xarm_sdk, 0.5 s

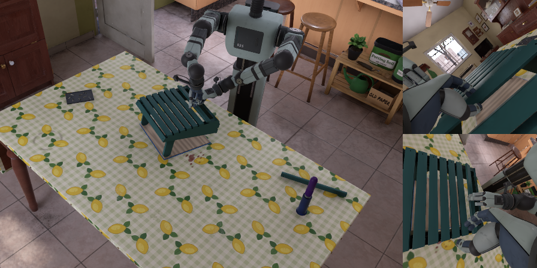R 609 -118 278, 43 -2 -90, -90 3 -43, 29, tips 13 19 104, 20 60 105, 6 61 105, -8 34 55. L 477 -143 180, 24 -40 -88, -70 56 -45, 21, tips 13 -23 104, 19 -56 105, 6 -56 105, -9 -36 47. Base. Camera 1959 345 1449, -70 -21 -69, -35 93 7
right.set_servo_cartesian([609.3, -118.0, 278.2, -154.8, -0.3, -91.9])
right.set_gripper_position(307)
right.move_thumb(12.7, 18.8, 104.0)
right.move_index(19.7, 60.2, 104.9)
right.move_middle(5.7, 60.8, 104.8)
right.move_ring(-8.5, 33.7, 55.1)
left.set_servo_cartesian([476.9, -142.8, 179.8, -153.1, -8.4, -132.7])
left.set_gripper_position(220)
left.move_thumb(12.7, -22.7, 104.0)
left.move_index(19.4, -55.9, 105.4)
left.move_middle(5.8, -56.5, 104.8)
left.move_ring(-9.1, -36.3, 46.6)
base.move(0.0, 0.0, 0.0)

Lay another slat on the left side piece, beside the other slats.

right.set_servo_cartesian([609.6, -118.0, 277.8, -154.8, -0.2, -91.9])
right.set_gripper_position(304)
right.move_thumb(12.9, 18.9, 104.1)
right.move_index(19.7, 60.7, 104.9)
right.move_middle(5.7, 61.3, 104.8)
right.move_ring(-8.3, 33.4, 54.9)
left.set_servo_cartesian([482.0, -146.9, 179.0, -153.2, -8.5, -132.6])
left.set_gripper_position(63)
left.move_thumb(15.5, -38.5, 99.9)
left.move_index(19.0, -46.9, 103.2)
left.move_middle(5.4, -50.3, 102.7)
left.move_ring(-9.1, -36.4, 46.5)
base.move(0.0, 0.2, 0.0)
